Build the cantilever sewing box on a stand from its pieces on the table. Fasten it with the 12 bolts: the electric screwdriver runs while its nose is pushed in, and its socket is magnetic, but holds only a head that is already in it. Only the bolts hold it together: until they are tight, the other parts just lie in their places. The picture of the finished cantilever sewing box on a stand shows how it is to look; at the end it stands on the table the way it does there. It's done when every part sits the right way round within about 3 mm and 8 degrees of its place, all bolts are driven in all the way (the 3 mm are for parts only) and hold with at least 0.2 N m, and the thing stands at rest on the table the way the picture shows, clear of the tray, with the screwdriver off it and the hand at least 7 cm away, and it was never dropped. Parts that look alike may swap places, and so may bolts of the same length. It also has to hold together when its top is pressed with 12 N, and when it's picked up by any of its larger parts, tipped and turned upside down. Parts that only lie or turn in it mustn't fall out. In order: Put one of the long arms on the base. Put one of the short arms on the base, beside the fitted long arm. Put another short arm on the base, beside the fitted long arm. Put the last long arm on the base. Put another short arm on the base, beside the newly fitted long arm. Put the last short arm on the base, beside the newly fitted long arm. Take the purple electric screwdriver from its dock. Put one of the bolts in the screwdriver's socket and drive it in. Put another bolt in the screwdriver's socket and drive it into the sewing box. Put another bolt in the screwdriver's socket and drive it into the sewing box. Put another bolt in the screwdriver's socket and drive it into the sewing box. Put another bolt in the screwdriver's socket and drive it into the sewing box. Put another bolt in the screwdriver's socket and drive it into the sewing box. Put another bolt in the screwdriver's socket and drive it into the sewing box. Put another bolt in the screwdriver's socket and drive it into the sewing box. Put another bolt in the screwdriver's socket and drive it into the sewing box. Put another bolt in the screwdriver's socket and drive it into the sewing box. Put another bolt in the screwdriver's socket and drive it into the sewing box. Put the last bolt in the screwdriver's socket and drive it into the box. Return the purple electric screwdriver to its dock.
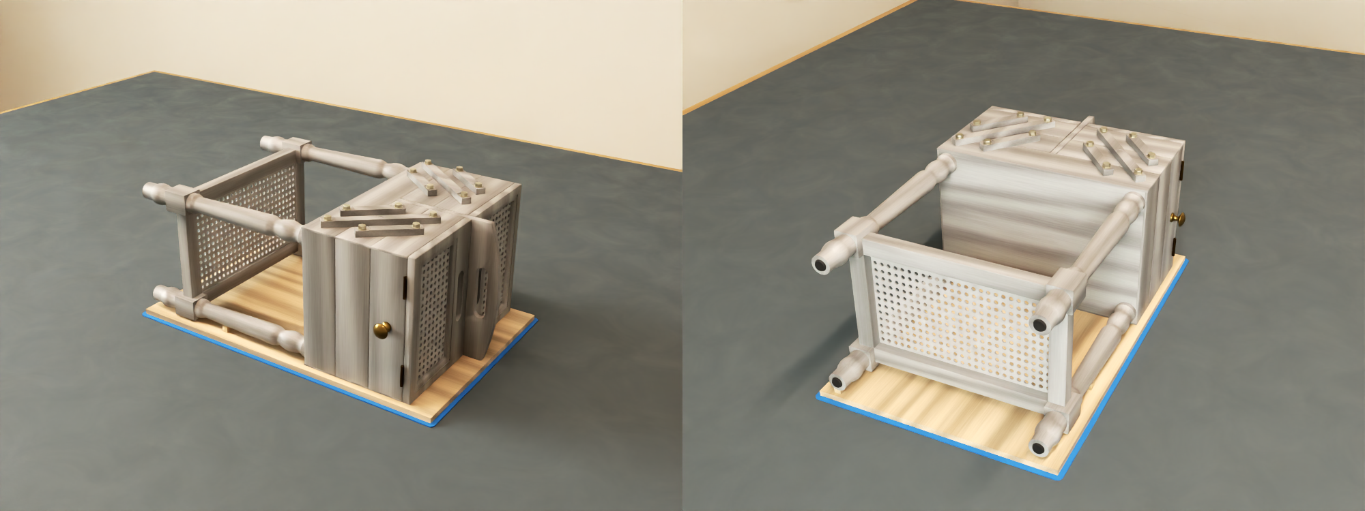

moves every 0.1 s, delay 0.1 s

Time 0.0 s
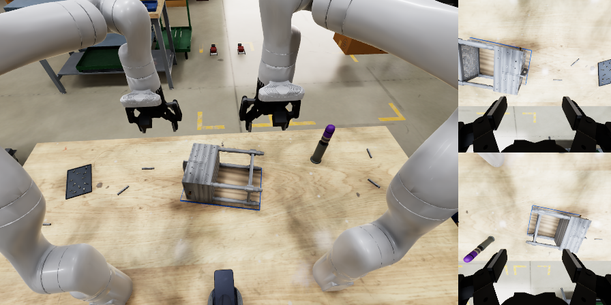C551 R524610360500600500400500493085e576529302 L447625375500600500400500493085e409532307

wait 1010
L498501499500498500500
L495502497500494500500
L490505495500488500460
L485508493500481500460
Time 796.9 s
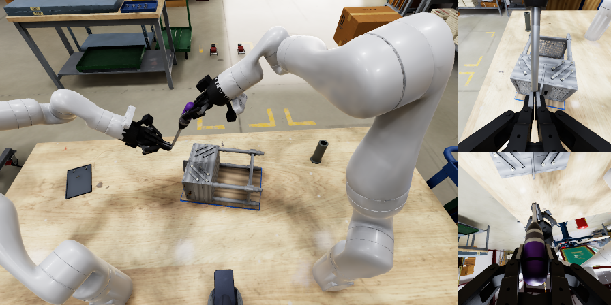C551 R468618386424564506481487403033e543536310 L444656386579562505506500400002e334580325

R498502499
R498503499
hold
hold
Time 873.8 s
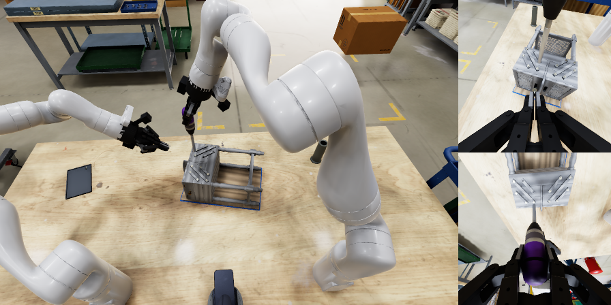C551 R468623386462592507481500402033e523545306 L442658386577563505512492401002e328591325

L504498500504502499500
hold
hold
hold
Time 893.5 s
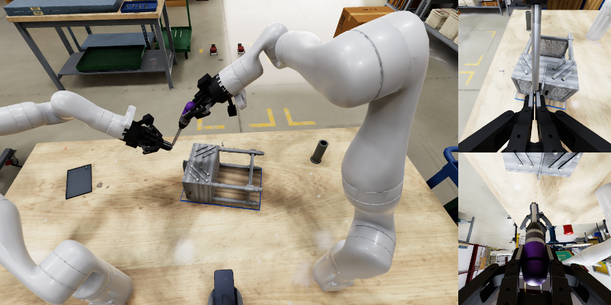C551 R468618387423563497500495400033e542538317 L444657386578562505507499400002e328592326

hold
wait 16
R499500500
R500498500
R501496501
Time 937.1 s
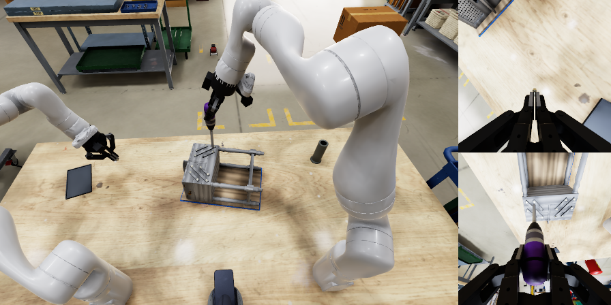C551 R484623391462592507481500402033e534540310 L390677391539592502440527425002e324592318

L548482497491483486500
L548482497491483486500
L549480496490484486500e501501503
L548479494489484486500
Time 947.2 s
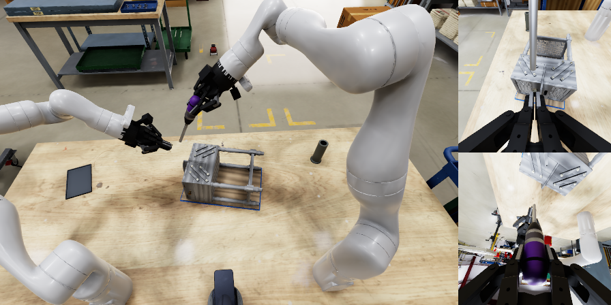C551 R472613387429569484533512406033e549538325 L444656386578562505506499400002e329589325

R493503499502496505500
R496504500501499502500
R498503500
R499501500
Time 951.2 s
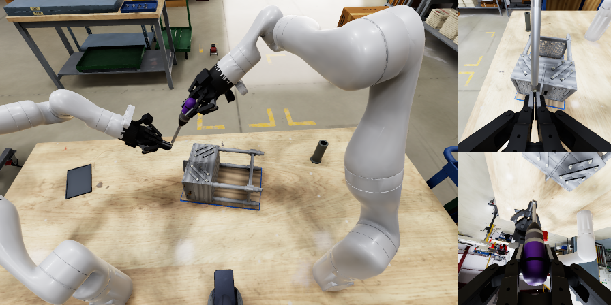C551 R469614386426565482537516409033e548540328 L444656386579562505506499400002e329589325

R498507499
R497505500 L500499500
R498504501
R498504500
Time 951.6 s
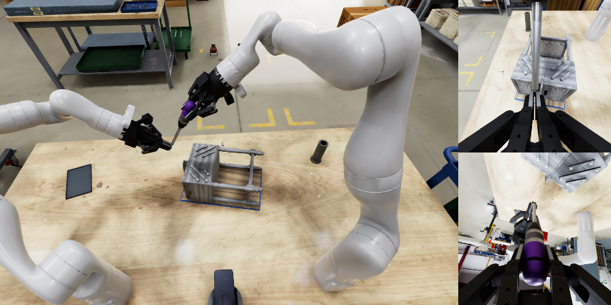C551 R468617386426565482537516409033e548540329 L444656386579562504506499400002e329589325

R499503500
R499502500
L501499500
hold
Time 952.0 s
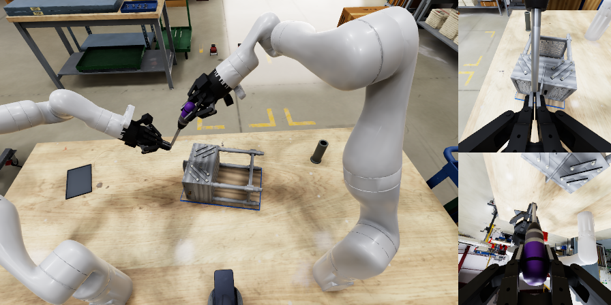C551 R468618386426565482537516409033e548540329 L444656386578562505506499400002e329589325

hold
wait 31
L501499500500500500514
L501499500500500500506
hold
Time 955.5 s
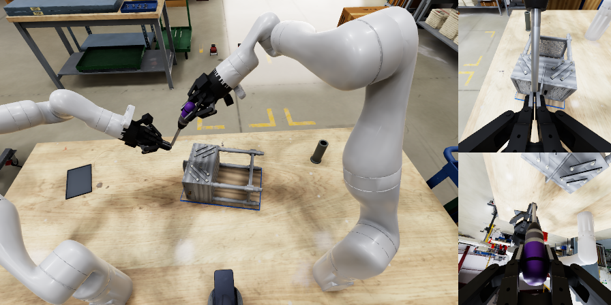C551 R468618386426565482537516409033e547540329 L444656386578562505506499400003e329588325

R500497500500500501500
hold
L499501500
R500499501
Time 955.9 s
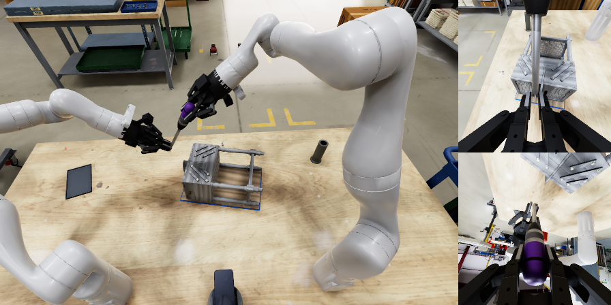C551 R467618386426565481537516409033e547541330 L444656386578562505506499400012e329588325

hold
L499500500
L497498500
L493495500
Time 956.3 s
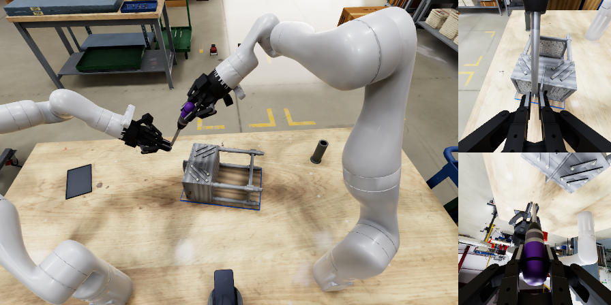C551 R467618386426565481537516409033e547541330 L444656386578562504506499400012e329588325

L488492500
R501498500 L482489500500500500538
R502497500 L475487499
R504495500499502498500 L467486498
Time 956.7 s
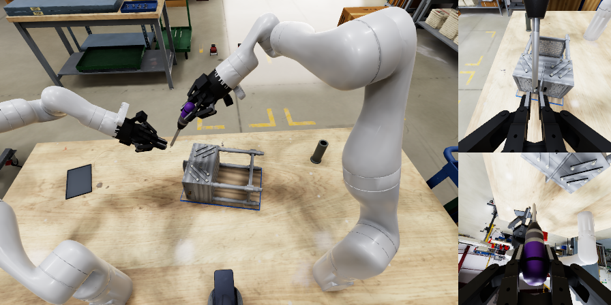C551 R468618386426565481537516409033e547541330 L439653386578562505506500400012e327588321

R506495500498505495500 L461486497
R506495499497509491500 L458487497
R507499499497513487500e494494477 L459489497e489508480
R507501499496516486500e487496474 L463490498
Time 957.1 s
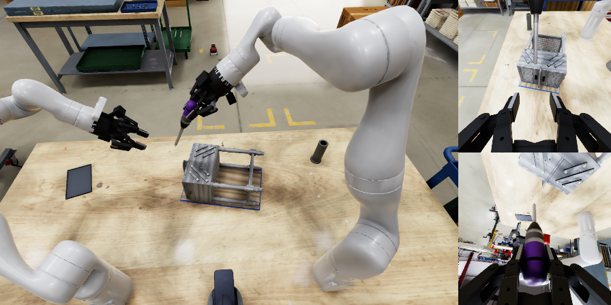C551 R470616386430569485531511406033e548539326 L423647384578562505507500400050e323588311

R507502500497517486500e483498473 L469492499
R506504500497518486500e480500474 L474493499
R505506499497518486500e478502476 L478495499
R505509500498518486500 L483496499
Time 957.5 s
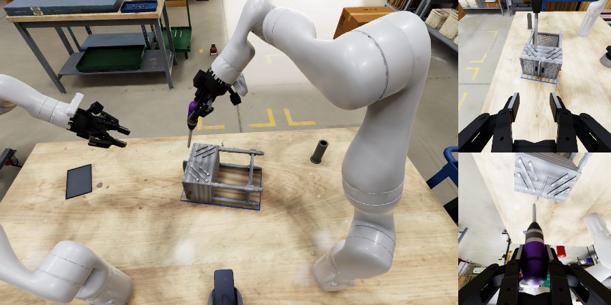C551 R473618386443582496508501400033e541538315 L410643384578562505507500400050e320591305

R505511500499517487500 L488496499
R504512499499513490500
R503511499499509494500
R501508500
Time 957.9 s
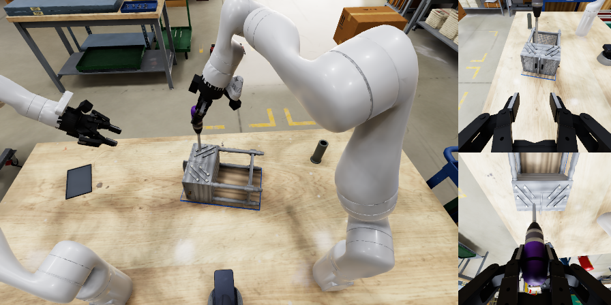C551 R475622385459591506485499401033e535539308 L404641383578562505507500400050e319591303

R499505499500501499500
hold
R500501500 L500500500
hold
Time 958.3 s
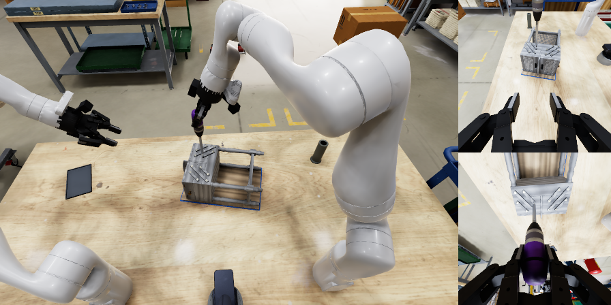C551 R475624385462592507481499402033e533540307 L404641383578562505506499400050e319591303

hold
hold
hold
hold
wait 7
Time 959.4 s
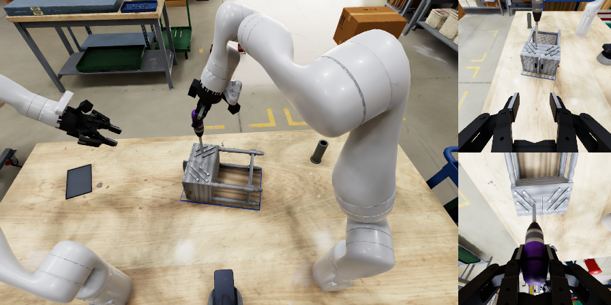C551 R475625385462592507481499402033e533540307 L404641383578562505506499400050e320591303

hold
hold
hold
hold
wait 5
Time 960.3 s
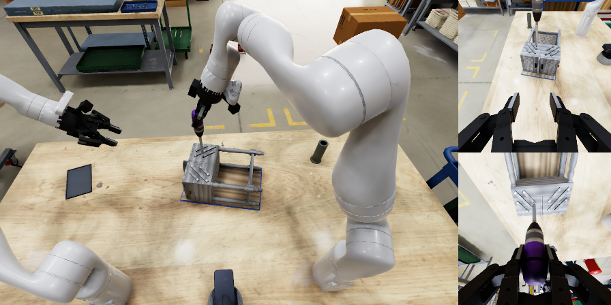C551 R475625385462592507481499402033e533540307 L404641383578562505506499400050e320591303

hold
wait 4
R501501500
R502502501
R502503501
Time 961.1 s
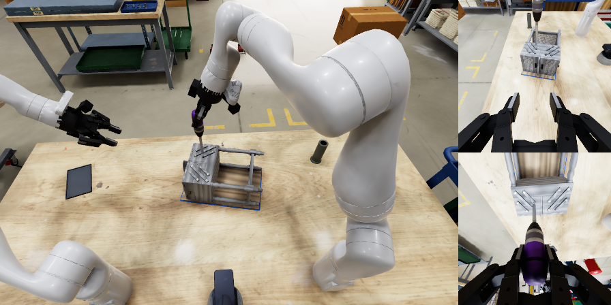C551 R475625385462592507481499402033e533540307 L404641383578562505506499400050e320591303

R501503500
R500504499
R500503499
hold
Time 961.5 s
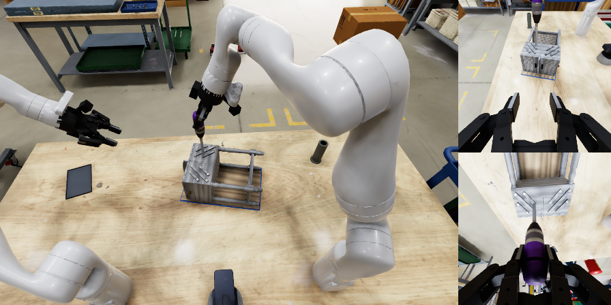C551 R475626385461592507481499402033e533540307 L404641383578562505506499400050e320591303

R500500500
hold
hold
hold
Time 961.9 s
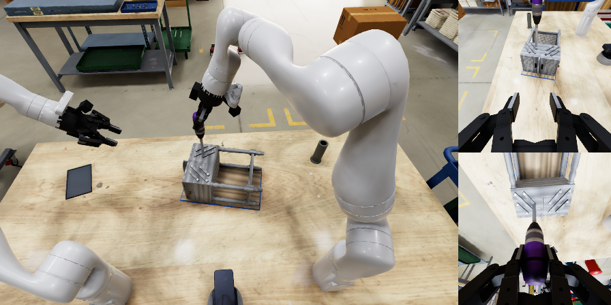C551 R475627385462592507481499402033e533540307 L404641383578562505506499400050e320591303

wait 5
R501500500
R501501500
R501503499
R500504499
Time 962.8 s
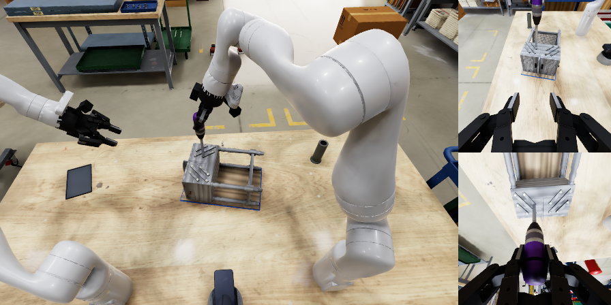C551 R475628385461592507481499402033e533540308 L404641383578562505506499400050e320591303

R500505499
R500507500
R499507500
hold
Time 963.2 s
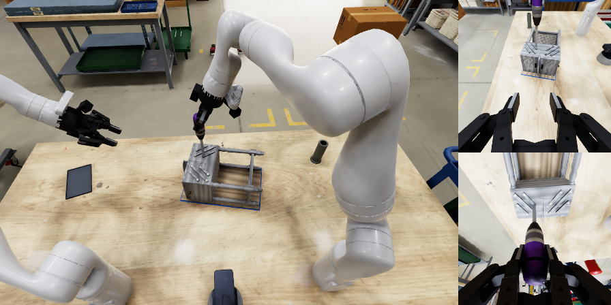C551 R475628385461592507481499402033e533540308 L404641383578562505506499400050e320591303

hold
hold
R500506499
hold
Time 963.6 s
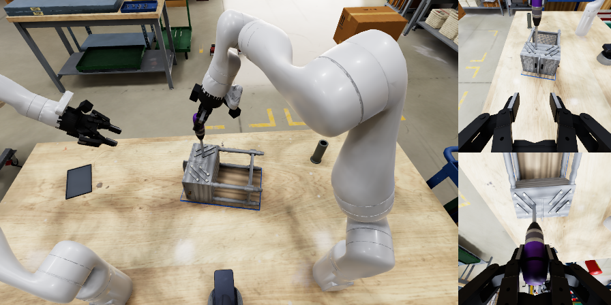C551 R475628385461592507481500402033e533540308 L404641383578562505506499400050e320591303

hold
R500505500
hold
R500506501
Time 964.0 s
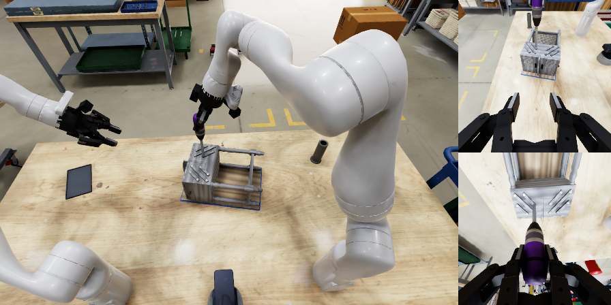C551 R475629385461592507481499402033e533540308 L404641383578562505506499400050e320591303

hold
hold
hold
hold
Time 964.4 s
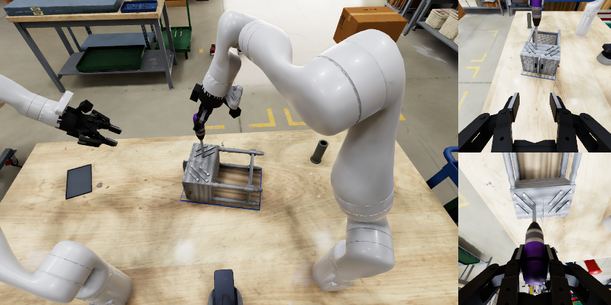C551 R475629386461592506481499402033e533540308 L404641383578562505506499400050e320591303

R500506499
hold
hold
hold
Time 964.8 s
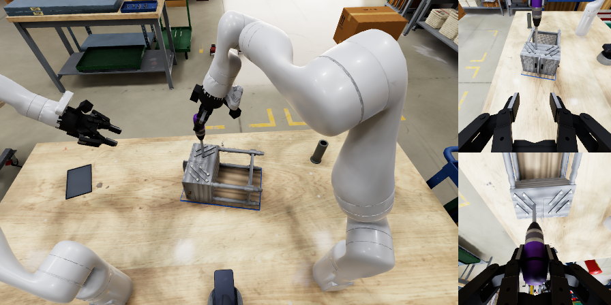C551 R475629385461592507481499402033e533540308 L404641383578562505506499400050e320591303

hold
R500506500
hold
hold
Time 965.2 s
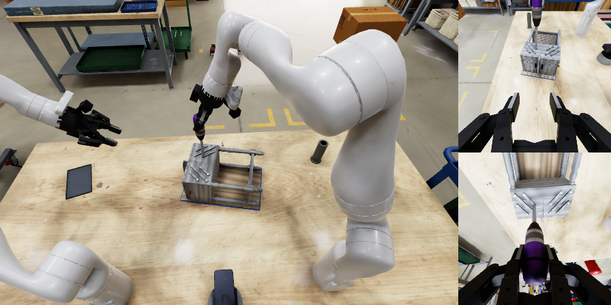C551 R475629385461592507481499402033e533540308 L404641383578562505506499400050e320591303

hold
hold
R500505499
hold
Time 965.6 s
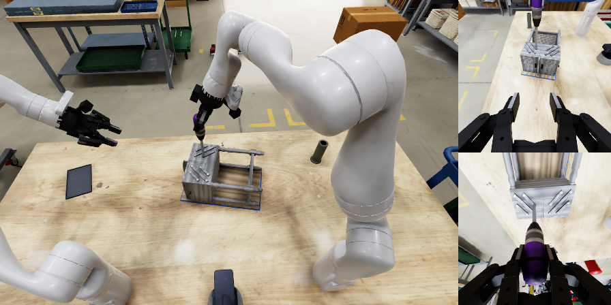C551 R475629385461592507481499402033e533540308 L404641383578562505506499400050e320591303

R500506499
hold
hold
hold
